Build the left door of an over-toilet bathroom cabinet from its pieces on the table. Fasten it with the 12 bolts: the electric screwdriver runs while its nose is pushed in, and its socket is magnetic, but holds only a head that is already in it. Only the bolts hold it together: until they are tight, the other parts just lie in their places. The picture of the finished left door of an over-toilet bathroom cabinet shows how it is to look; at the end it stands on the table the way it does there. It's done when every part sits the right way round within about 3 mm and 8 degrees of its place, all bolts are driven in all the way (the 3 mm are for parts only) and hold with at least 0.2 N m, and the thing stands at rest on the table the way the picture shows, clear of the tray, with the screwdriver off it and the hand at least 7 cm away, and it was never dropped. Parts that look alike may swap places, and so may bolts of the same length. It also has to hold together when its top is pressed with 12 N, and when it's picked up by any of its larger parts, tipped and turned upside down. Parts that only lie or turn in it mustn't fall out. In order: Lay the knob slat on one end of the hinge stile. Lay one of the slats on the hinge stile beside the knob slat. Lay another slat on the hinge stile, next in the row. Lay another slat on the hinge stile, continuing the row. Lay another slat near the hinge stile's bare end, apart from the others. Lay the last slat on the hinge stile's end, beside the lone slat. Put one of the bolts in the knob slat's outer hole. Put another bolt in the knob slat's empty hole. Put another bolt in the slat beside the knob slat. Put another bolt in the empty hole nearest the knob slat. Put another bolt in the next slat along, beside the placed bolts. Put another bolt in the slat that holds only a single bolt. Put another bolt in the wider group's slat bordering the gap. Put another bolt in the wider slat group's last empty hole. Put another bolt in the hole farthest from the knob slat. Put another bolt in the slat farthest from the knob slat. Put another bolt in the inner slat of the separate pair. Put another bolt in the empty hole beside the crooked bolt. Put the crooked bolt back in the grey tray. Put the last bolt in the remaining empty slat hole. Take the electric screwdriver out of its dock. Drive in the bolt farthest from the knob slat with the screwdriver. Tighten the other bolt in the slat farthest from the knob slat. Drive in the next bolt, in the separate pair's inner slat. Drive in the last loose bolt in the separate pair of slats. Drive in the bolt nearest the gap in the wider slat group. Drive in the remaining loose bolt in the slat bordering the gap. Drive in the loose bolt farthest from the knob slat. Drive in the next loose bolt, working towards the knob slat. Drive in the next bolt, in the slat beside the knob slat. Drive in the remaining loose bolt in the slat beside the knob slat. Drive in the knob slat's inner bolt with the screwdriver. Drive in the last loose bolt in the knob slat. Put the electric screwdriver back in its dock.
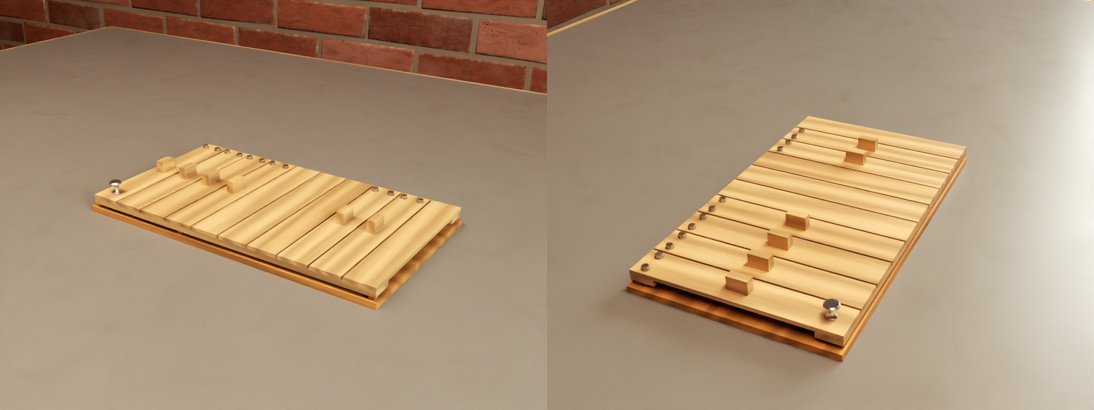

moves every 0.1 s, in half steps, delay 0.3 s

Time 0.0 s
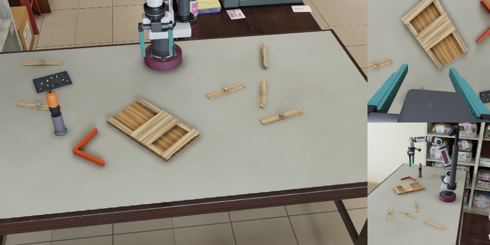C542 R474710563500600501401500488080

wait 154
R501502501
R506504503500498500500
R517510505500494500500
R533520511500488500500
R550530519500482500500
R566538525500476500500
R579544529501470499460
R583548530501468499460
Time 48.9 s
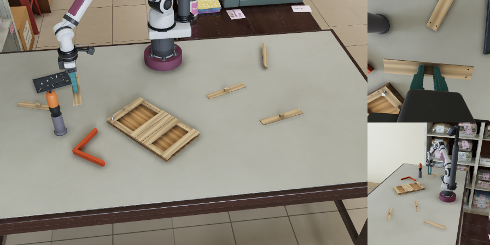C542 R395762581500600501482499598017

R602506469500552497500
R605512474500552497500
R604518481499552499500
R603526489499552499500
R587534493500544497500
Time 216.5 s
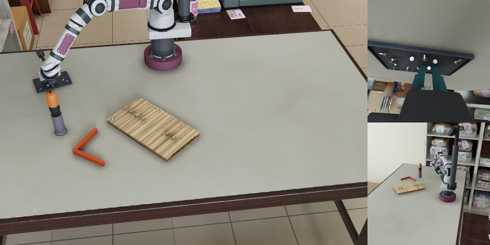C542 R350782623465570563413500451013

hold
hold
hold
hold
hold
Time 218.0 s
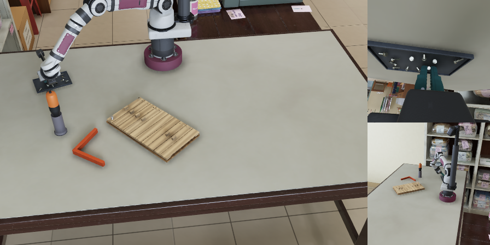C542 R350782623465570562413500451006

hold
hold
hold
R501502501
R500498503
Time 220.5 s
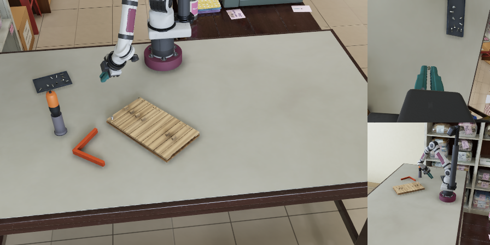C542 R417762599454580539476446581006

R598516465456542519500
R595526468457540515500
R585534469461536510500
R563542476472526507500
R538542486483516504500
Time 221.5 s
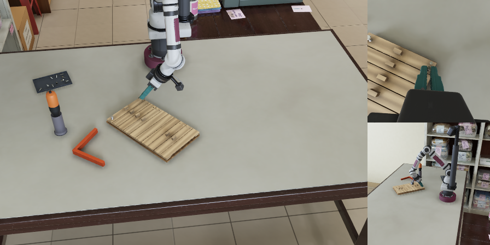C542 R455774586448583520536500593006

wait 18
R500502500
R501504499
R501506499
R501506499
R501506499
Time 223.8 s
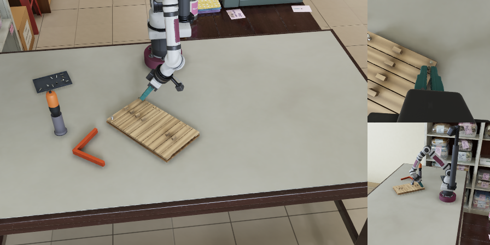C542 R455775586449584520536500593006

R501506501
R499506501
hold
R499502501
R499502501
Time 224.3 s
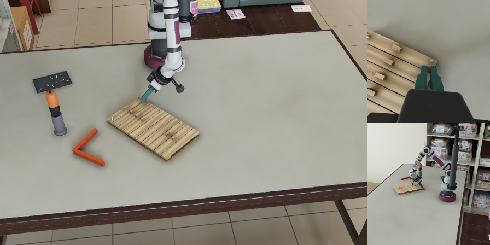C542 R456777586449583520536500593006

R500502500
hold
hold
hold
hold
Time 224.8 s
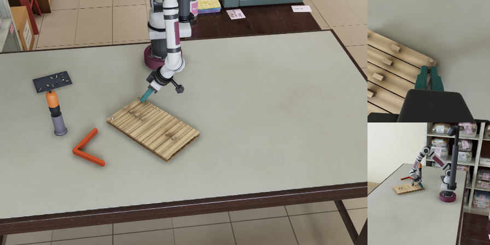C542 R456778586449584520536500593006

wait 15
R500500500500500500514
R500500500500500500504
hold
hold
hold
hold
hold
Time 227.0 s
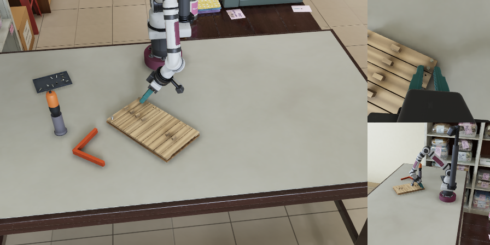C542 R456778586449584520536500593012

hold
hold
hold
hold
hold
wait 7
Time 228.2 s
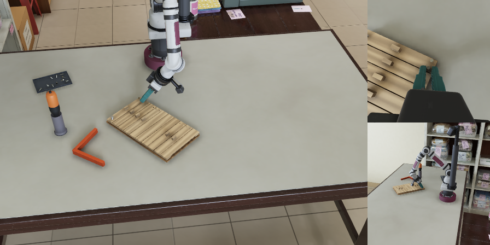C542 R456778586449584520536500593010

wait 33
R500498500
R504494498
R506482497499502499500
R507464495498506496500
R489454500498518490500
R454456509496536483500
R426464519491548478503
R412476522488552478500
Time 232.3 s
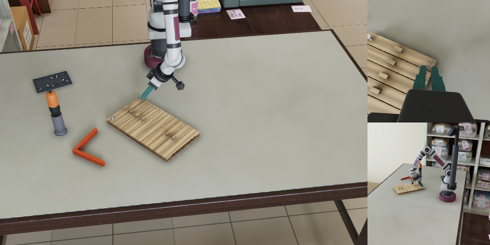C542 R457772585451585520539500592010

R408488524484552479500
R406496525481550482500
R405500527479548484500
R403502525477548487500
R402504527475546488500
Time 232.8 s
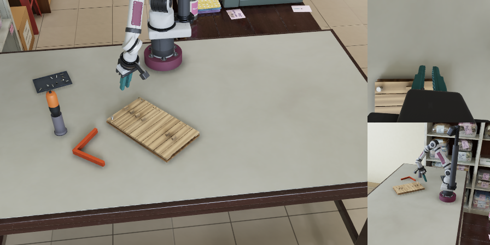C542 R436765590481595525575497566013

R402504527473542491500
R402506527470542494500
R399510527469540496500
R399512527469540498500
R399512527466538501500
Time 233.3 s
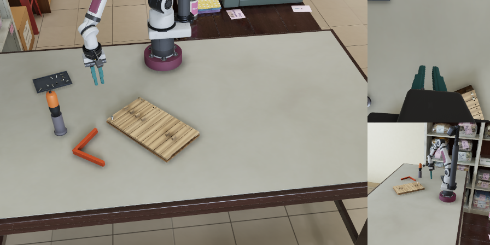C542 R411766597501600505595497530013

R399514530463536504500
R399514530462536506500
R402514527464534507500
R406516525464530510500
R409518525462530512500
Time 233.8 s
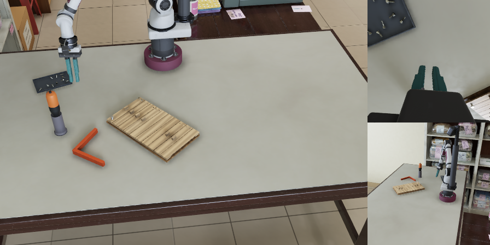C542 R384769604500596473600499496013

R408520527461530513500
R412522525462526514500
R426522522468522514500
R447518516476516511500
R471514508488508508500
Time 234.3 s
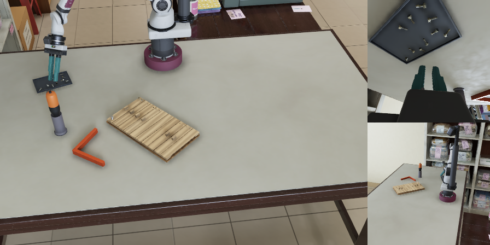C542 R360773610482581444595499469013

R489512503494504503500
hold
hold
hold
R500500500
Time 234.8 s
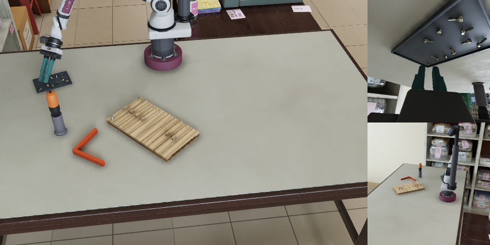C542 R350777613472570435592500460013

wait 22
R499502499
R497504494
R495508487500498500500
R491514481
R488516478500498500500
R492512482
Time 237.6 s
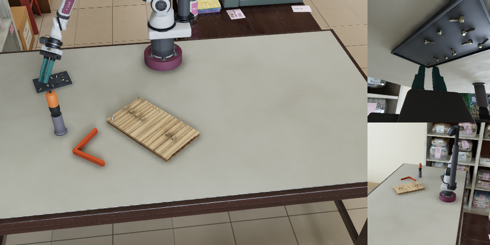C542 R350778613471570435592500460013

R494508489
R497506494
R500504497
R499504499
R499504499
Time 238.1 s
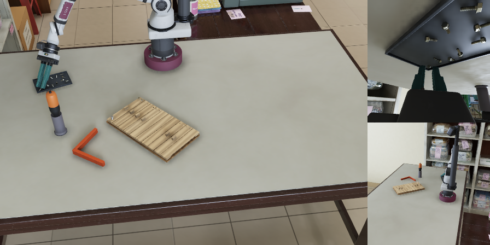C542 R348781608473570434592500461013

hold
hold
R499504499500498500487
hold
R501504499500500500500
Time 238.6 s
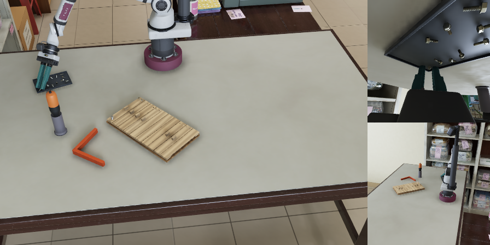C542 R347782608472570434592500461013

hold
R501504499
hold
hold
hold
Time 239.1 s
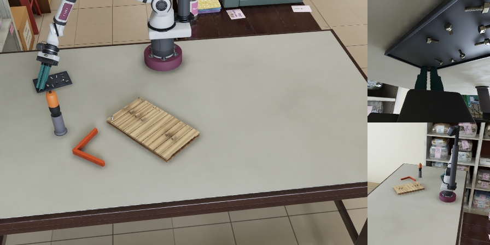C542 R347782608472570434592500461006

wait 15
R501500499
R501496499
R507482498503500500500
R518464498506498500500
R541454491515492498500
R569454484525486496500
R591460481532482494500
R601466476535480494500
R604472476536478493500
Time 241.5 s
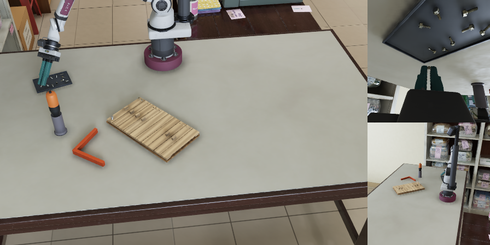C542 R352775607474574438593502463006

R601480476538476494500
R598486479537476496500
R595488479532476497500
R594490478532474497500
R597490477534472499500
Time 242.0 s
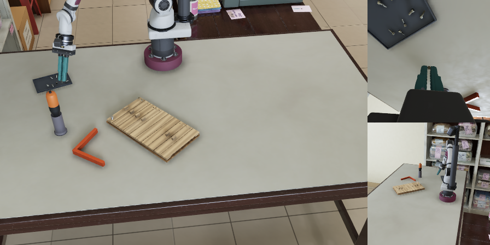C542 R377766601485591461598508482006

R600492477537472501500
R604494476537470501500
R604498476538466503500
R604500476537464504500
R604502476536464506500
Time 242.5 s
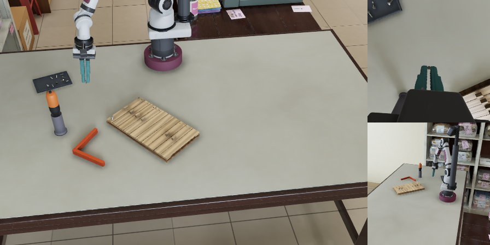C542 R403764595491599488599510509006

R602506477534464507500
R601508479534462510500
R601512479533462511500
R598518479532462513500
R594526480530464511500
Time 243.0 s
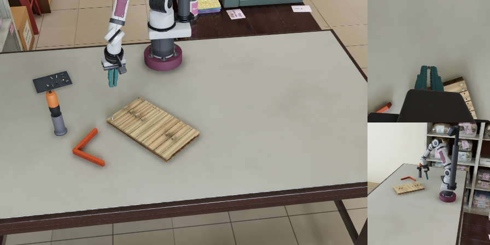C542 R430763589483597517590508543006

R579536483525470512500
R555544488517478508500
R531540493509488502500
R513528498
R503514497
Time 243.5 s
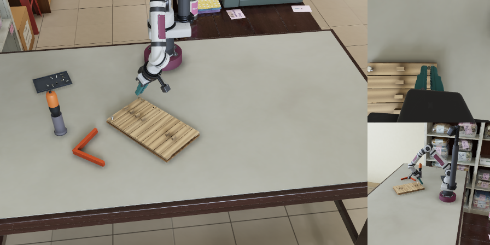C542 R454769584462586535570502571006

hold
R500502500
hold
hold
hold
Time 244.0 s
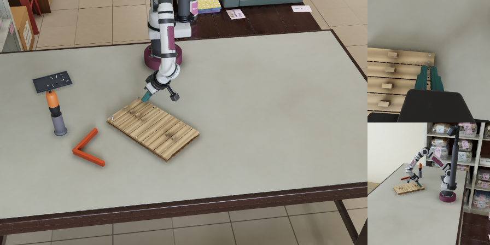C542 R458775583459584536566500575006

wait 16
R500502500499498501500
R501504499497498503500
R501506499496500504500
R501506499496500504500
R501506499
R500506500
hold
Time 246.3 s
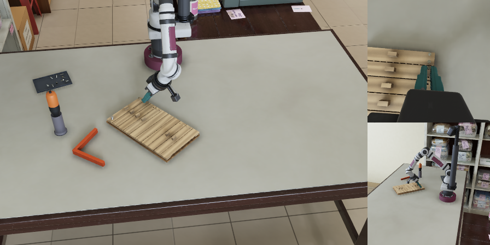C542 R458776583457584534566503575006

R499502501
R499502501
R499504501
hold
hold
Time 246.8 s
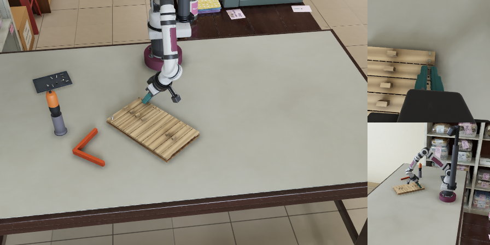C542 R458777583456584533566504575006

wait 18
R500500500499500501514
R500500500499500501504
hold
hold
hold
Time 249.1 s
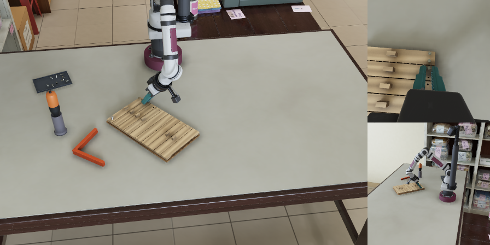C542 R458778583456583533565505575017

hold
hold
hold
hold
hold
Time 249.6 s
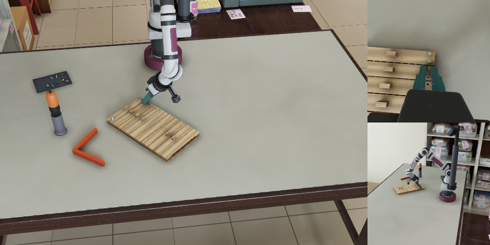C542 R458778583456583533566505575010

hold
hold
hold
hold
hold
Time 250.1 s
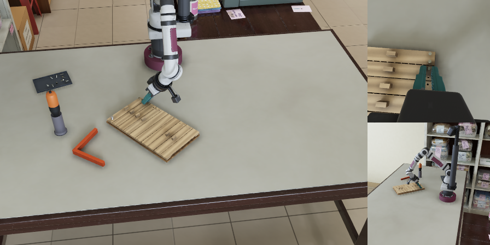C542 R458778583456583533566505575010

hold
hold
hold
hold
hold
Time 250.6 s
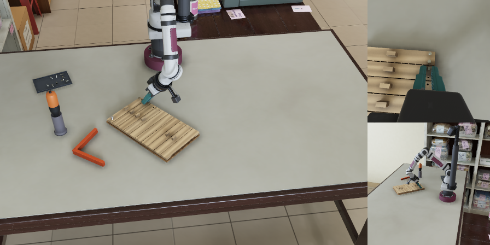C542 R458778583456583533566505575010

hold
hold
hold
hold
R500498500
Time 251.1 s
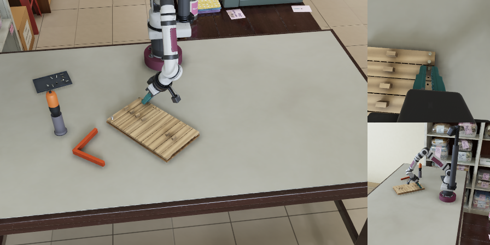C542 R458778583456583533566505575010

R503494497
R504486496500502497500
R503468494500504494500
R492454500497508489500
R461454516492516479500
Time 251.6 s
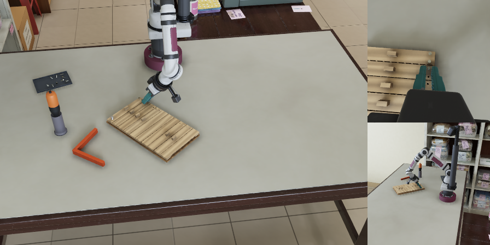C542 R459777583456584533566505575010

R432462533489524471503
R418474542486528468500
R416486545483528471500
R413492545480526474500
R411496546479526475500
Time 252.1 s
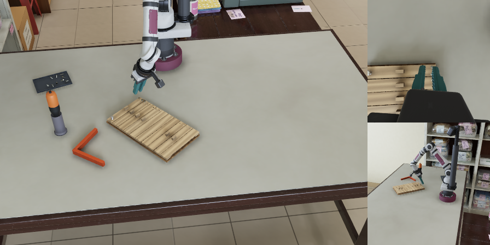C542 R449766587477592531576497565013

R411500549476526478500
R411502549475524480500
R413504548472524483500
R413506548472522486500
R410508551471522487500
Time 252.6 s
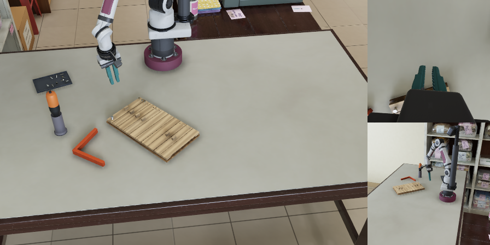C542 R426765599507599513588488546013

R409510552470520491500
R409512552469520493500
R409514552467518494500
R409514552467516497500
R409514552467516500500
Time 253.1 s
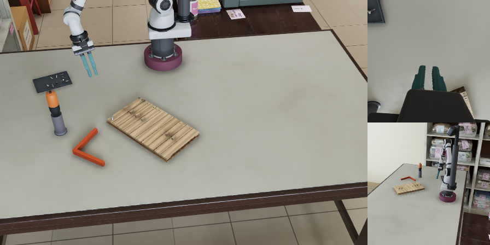C542 R403767612521596482594486532013

R407516553466514501500
R406520552466512504500
R407522551466512504500
R411524549468512506500
R425524540473510508500
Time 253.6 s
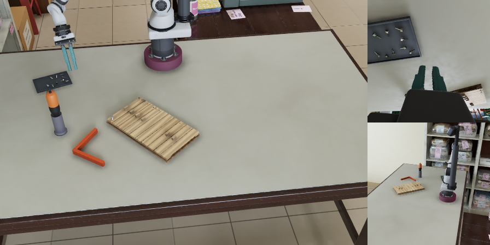C542 R379770626519585450597491522013

R447524528480508506500
R470520515
R483512506494502503500
R493506502
hold
